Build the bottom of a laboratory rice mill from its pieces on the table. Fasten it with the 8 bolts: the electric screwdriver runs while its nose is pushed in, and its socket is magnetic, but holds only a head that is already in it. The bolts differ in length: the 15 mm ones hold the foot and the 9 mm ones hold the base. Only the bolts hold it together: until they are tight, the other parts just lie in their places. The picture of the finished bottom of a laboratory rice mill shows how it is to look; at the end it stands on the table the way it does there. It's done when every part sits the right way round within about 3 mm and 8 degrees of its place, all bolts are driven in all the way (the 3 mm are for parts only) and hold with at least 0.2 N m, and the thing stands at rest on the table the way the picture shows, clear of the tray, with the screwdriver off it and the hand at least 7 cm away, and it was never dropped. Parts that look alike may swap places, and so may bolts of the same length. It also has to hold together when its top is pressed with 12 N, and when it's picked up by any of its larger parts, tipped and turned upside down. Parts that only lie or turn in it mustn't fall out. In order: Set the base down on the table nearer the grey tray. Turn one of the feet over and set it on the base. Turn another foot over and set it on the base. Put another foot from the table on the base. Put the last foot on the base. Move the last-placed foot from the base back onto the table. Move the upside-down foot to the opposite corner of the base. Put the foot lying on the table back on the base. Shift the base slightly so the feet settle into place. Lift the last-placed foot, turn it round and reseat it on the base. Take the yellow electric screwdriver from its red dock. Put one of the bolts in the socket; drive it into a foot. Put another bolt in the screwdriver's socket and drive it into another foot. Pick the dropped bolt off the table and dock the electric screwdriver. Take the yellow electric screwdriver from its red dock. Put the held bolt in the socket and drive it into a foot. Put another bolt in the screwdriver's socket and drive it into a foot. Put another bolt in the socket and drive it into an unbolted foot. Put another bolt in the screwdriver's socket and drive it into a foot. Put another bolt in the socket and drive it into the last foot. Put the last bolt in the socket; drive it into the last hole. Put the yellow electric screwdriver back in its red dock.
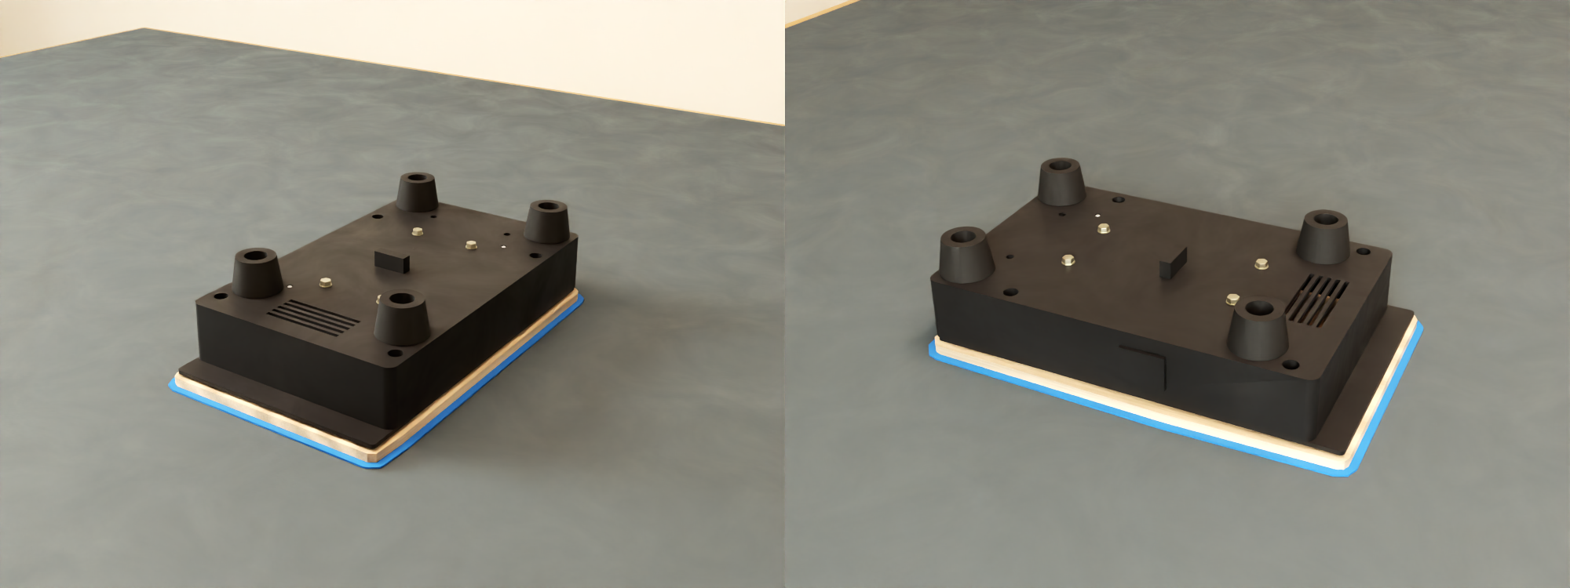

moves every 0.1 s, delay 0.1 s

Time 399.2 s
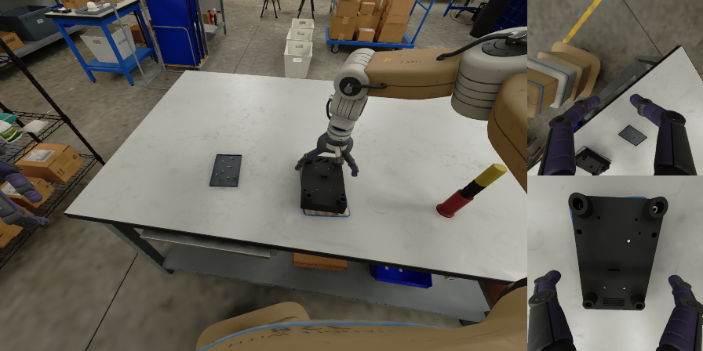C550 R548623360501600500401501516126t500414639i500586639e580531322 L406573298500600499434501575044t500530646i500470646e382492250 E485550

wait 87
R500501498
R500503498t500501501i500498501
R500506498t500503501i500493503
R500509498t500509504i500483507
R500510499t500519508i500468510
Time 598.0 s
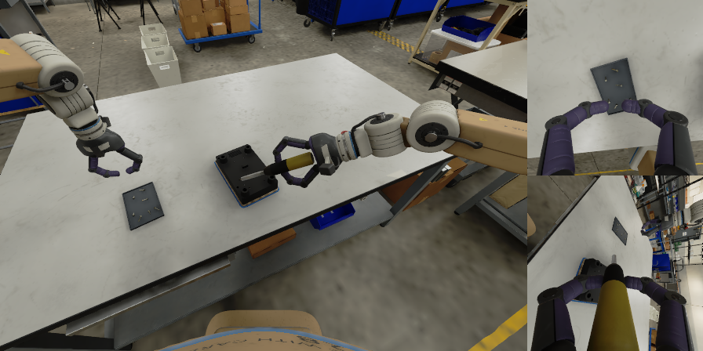C550 R510594339417554509454422543023t500478630i500518630e608545292 L400613349499600499597501525016t500517630i500484630e395523297 E500550

R524487507502488479500 L490502499500508500500
R523489506502489478500
R521491504503489478500
R519492502504488479500
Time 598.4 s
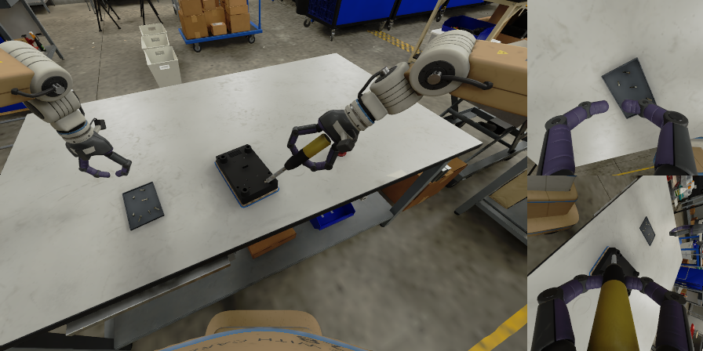C550 R521590342437577498426440530023t500478630i500518630e599527297 L394615350499600499599501511016t500517630i500484630e394525297 E500550

R519493501504488478500
R519495499505489478500e461469502
R519497498505489479500t500519488
R519498497506489479500
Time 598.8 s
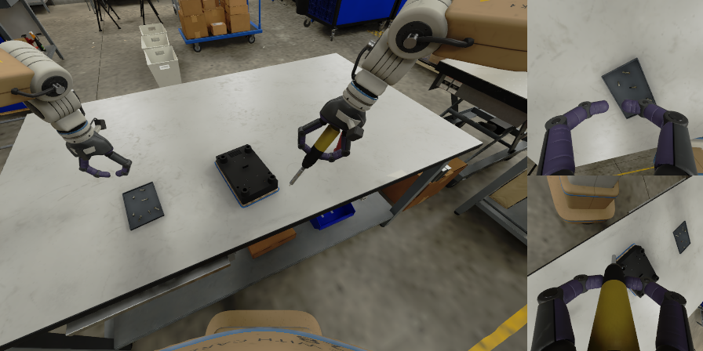C550 R530589342464593494407465513023t500478630i500518630e586513299 L394615350499600499599501511016t500517630i500484630e394525297 E500550

R517499495506489481500
R516500494505491483500
R512500495503494488500
R508499497502496492500
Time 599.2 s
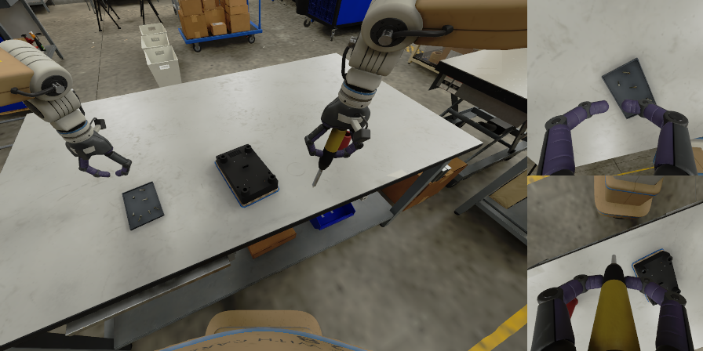C550 R538589341492600498400492497023t500478630i500518630e576506298 L394615350499600499599501511016t500517630i500484630e394525297 E500550

R505498497502497495500
hold
R501498498500500500500
hold
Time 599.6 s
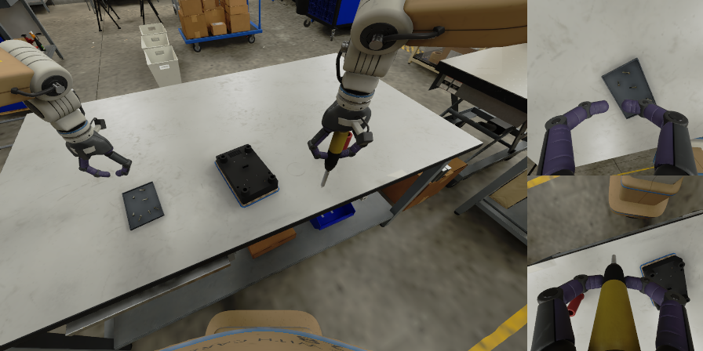C550 R540589341500600500400500492023t500478630i500518631e574504298 L394615350499600499599501511016t500517630i500484630e394525297 E500550

hold
B500500505
B502500519
B504501536
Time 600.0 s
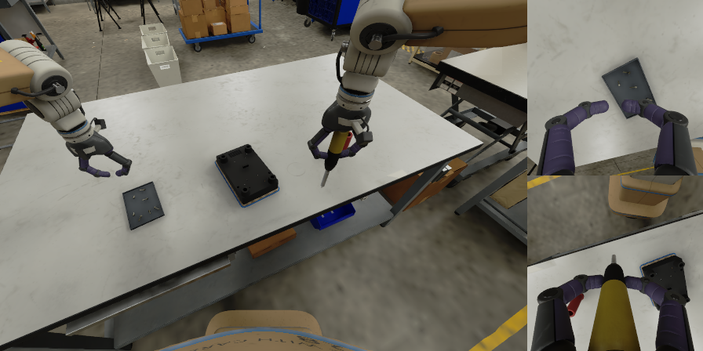C550 R540589341500600500400500492023t500478630i500518631e573504298 L394615350499600499599501511016t500517630i500484630e394525297 E500550

B505501549
B505501555
B504501551
B503501540
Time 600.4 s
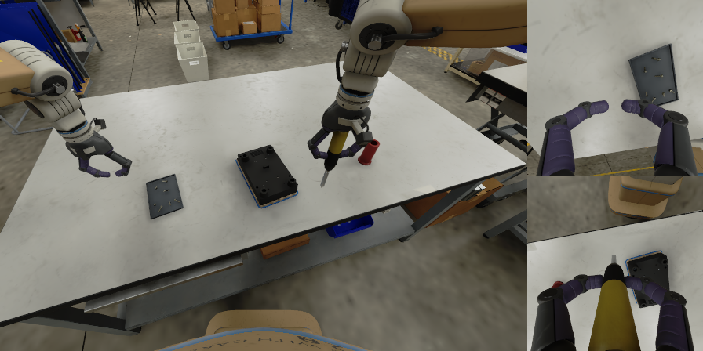C550 R540589341500600500400500492023t500478630i500518631e573504298 L394615350499600499599501511016t500517630i500484630e394525297 E500550

L502498497 B502501522
B503501514
B506500523
B509500539
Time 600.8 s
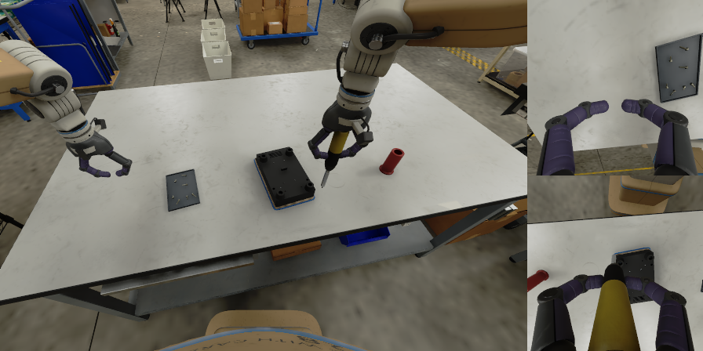C550 R540589341500600500400500492023t500478630i500518631e573504299 L394615350499600499599501511016t500517630i500484630e394525297 E500550

B512501551
B513501553
B512501548
B508501534
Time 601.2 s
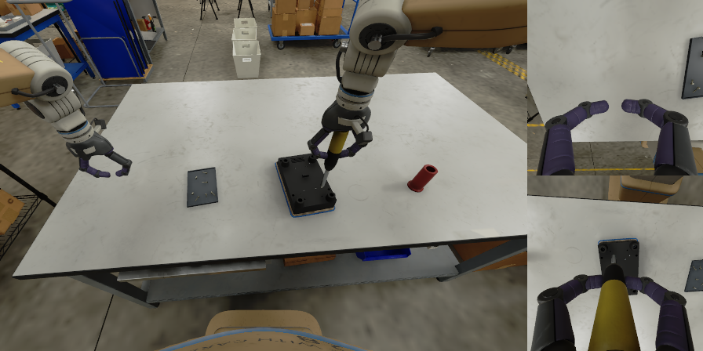C550 R540589341500600500400500492023t500478630i500518631e573504298 L394615350499600499599501511016t500517630i500484630e394525297 E500550

B504501515
hold
hold
hold
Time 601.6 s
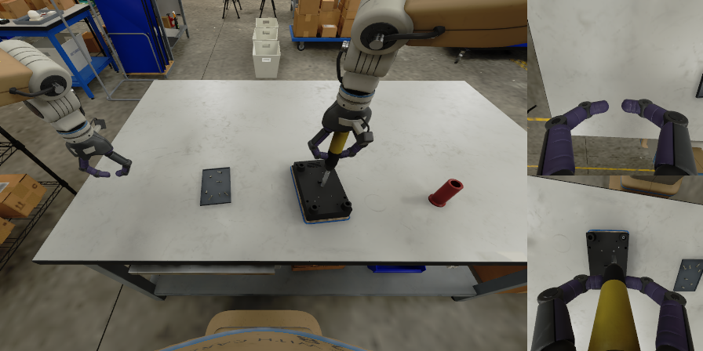C550 R540589341500600500400500492023t500478630i500518630e574504298 L394615349499600499599501511016t500517630i500484630e394525297 E500550

hold
hold
hold
hold
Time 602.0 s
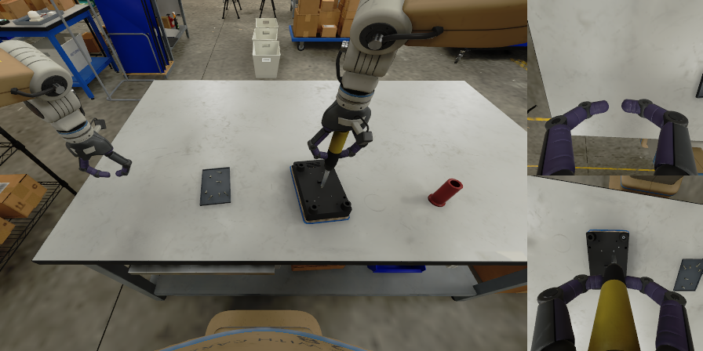C550 R540589341500600500400500492023t500478630i500518630e573504298 L394615350499600499599501511016t500517630i500484630e394525297 E500550

hold
hold
hold
hold
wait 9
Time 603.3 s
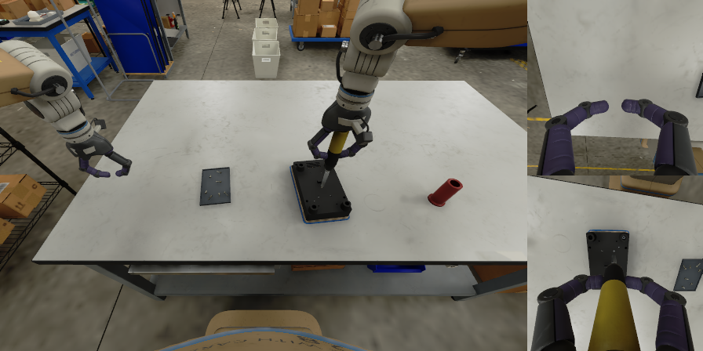C550 R540589341500600500400500492023t500478630i500518630e573504298 L394615350499600499599501511016t500517630i500484630e394525297 E500550

hold
hold
hold
hold
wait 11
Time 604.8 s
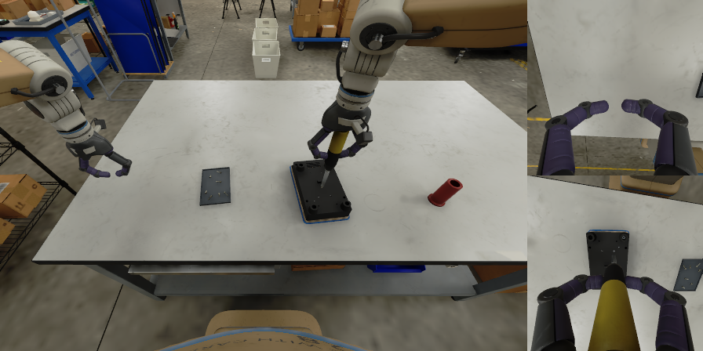C550 R540589341500600500400500492023t500478630i500518630e573504298 L394615350499600499599501511016t500517630i500484630e394525297 E500550

hold
hold
hold
hold
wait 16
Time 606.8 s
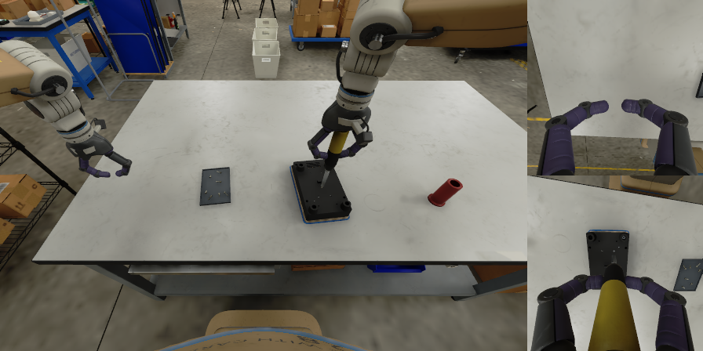C550 R540589341500600500400500492023t500478630i500518630e573504298 L394615350499600499599501511016t500517630i500484630e394525297 E500550

hold
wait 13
R501500498
R501503498
R501508498
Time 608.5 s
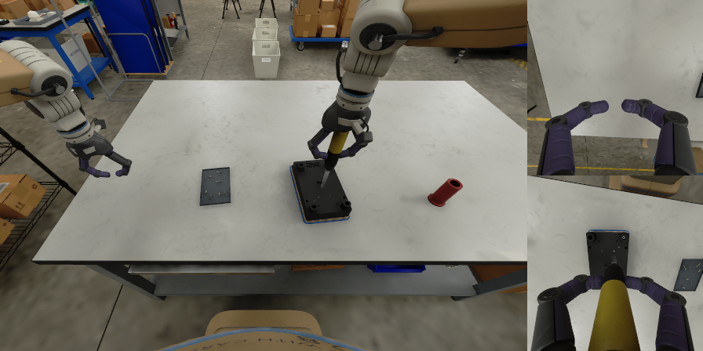C550 R540589341500600500400500492023t500478630i500518630e573505298 L394615350499600499599501511016t500517630i500484630e394525297 E500550

R501513498
R501515497500500501500
R501514497
R501511498
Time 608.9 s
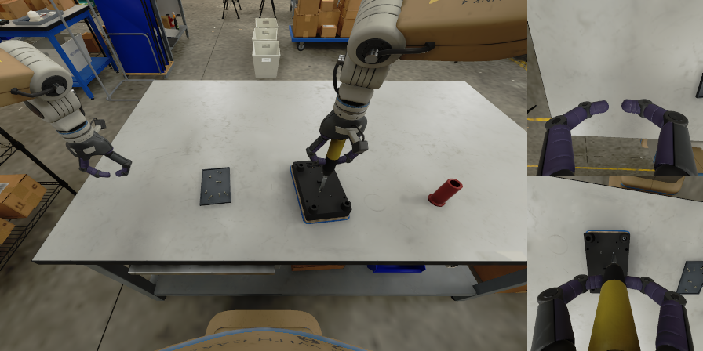C550 R540595341499600500400499492023t500478630i500518630e574508299 L394615350499600499599501511016t500517630i500484630e394525297 E500550

R501507498
R501503498
hold
hold
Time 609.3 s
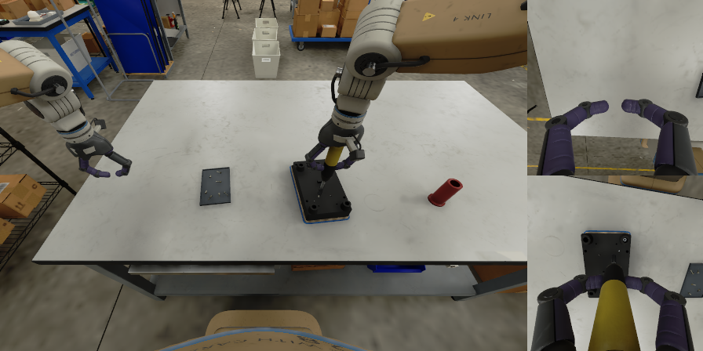C550 R540599340499600499400499492023t500478630i500518630e575510300 L394615350499600499599501511016t500517630i500484630e394525297 E500550

hold
hold
hold
hold
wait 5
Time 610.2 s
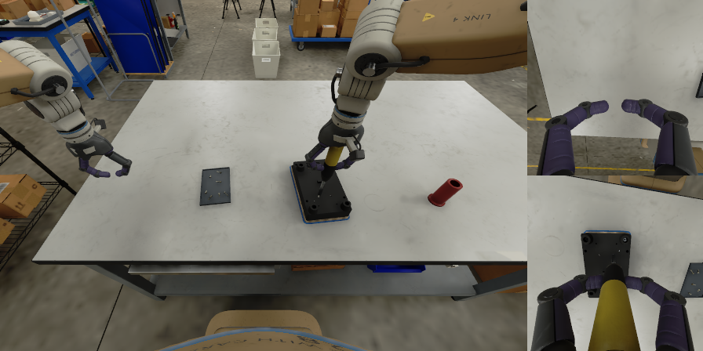C550 R540599340499600500400499492023t500478630i500518630e575510300 L394615350499600499599501511016t500517630i500484630e394525297 E500550

hold
hold
hold
hold
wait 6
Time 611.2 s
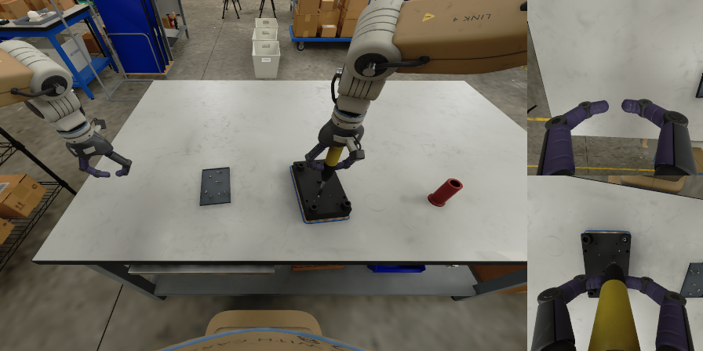C550 R540599340499600500400499492023t500478630i500518630e575510300 L394615350499600499599501511016t500517630i500484630e394525297 E500550

hold
hold
hold
hold
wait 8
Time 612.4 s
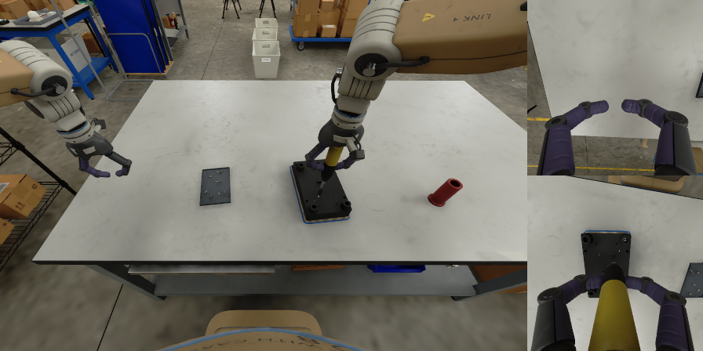C550 R540599340499600500400499492023t500478630i500518630e575510300 L394615350499600499599501511016t500517630i500484630e394525297 E500550

hold
hold
hold
hold
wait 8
